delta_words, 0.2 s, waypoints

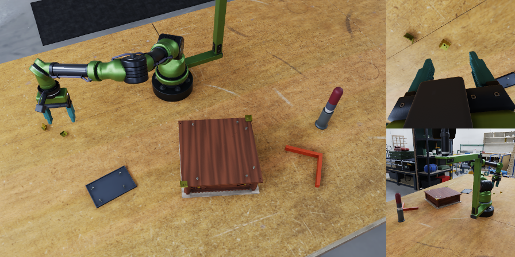R -462 1006 760, 2 99 -13, 99 0 11, 70. Camera 1097, 1 81 58, 100 -1 0

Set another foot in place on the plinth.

R left 10 down 8 away 6 cw 2
